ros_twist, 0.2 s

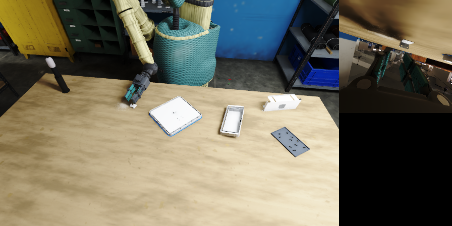R 579 180 53, 91 32 -28, -33 94 0, 35. Base. Camera 949 886 750, -47 -50 -73, -72 69 -1

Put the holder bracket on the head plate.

twist: {linear: {x: 0.002, y: 0.001, z: -0.019}, angular: {x: 0.00, y: 0.00, z: 0.00}}
gripper: {position: 0.007}
cmd_vel: {linear: {x: 0.000, y: 0.000}, angular: {z: 0.00}}
